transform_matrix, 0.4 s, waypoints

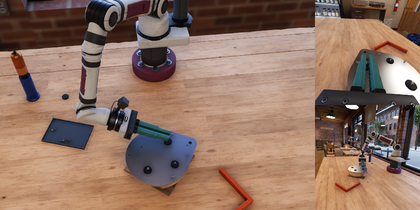R 396 -12 97, 26 92 -29, 96 -27 0, 6. Camera 985 -111 954, -64 8 -77, 12 99 0
matrix: 0.081 0.963 0.257 0.396 0.279 -0.270 0.922 -0.012 0.957 -0.003 -0.291 0.097; gripper: 0.006

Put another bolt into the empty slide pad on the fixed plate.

matrix: 0.081 0.963 0.258 0.395 0.279 -0.270 0.922 -0.012 0.957 -0.003 -0.291 0.091; gripper: 0.007
